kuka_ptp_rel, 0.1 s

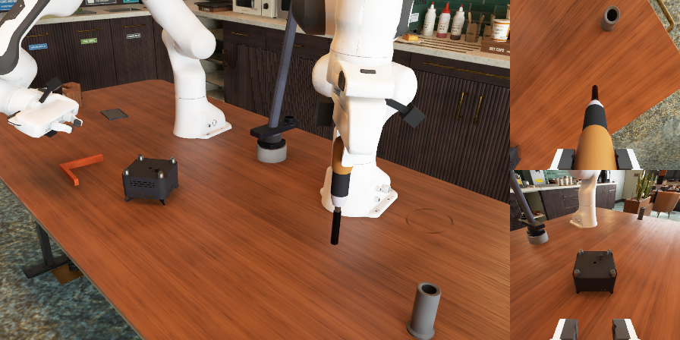R joints -7 33 8 105 46 95 35, 556 -192 948, -58 74 -34, 79 61 0, 30. L joints -9 -22 -23 141 -7 59 -70, 423 589 1088, 4 -4 -100, 68 73 0, 34. Camera 975 980 1368, -61 -66 -43, -74 67 1

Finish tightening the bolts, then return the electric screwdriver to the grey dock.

L: PTP_REL {A1 -1.07, A2 0.34, A3 -1.79, A4 -0.55, A5 -0.43, A6 0.25, A7 -1.92}
L: GRIP(27.7)
